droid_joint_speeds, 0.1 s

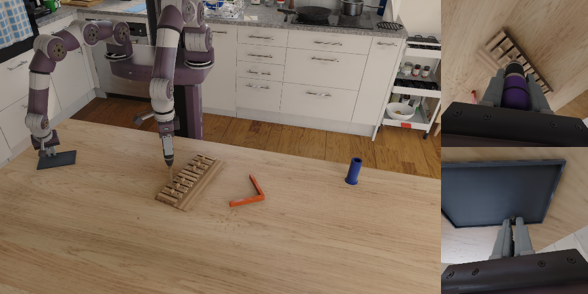R joints 16 77 5 74 -29 42 151, 433 -373 20, -31 -25 -92, 62 -78 0, 9. L joints 2 39 20 83 0 38 114, 511 202 191, 0 0 -100, -90 -43 0, 35. Torso joints 770. Base. Camera 1396 602 876, -79 -19 -58, -23 97 0

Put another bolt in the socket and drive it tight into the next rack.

[0.00, 0.00, 0.00, 0.00, 0.00, 0.00, 0.00, 0.90, 0.00, 0.02, 0.01, -0.01, 0.00, -0.02, 0.00, 0.73, 0.000, 0.000, 0.000, 0.00]
